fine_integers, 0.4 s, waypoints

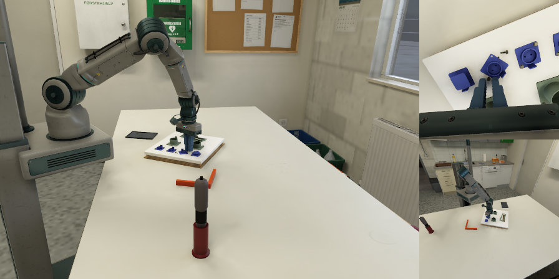R 514 -125 49, 0 0 -100, -24 97 0, 10. Base. Camera -253 -1186 569, 60 72 -34, 77 -64 2
51410,-12543,4913,3731,-31188,33,1008,0,0,0

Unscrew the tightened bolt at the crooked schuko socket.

51332,-13094,4908,-7575,-30472,17,1008,0,-2,0
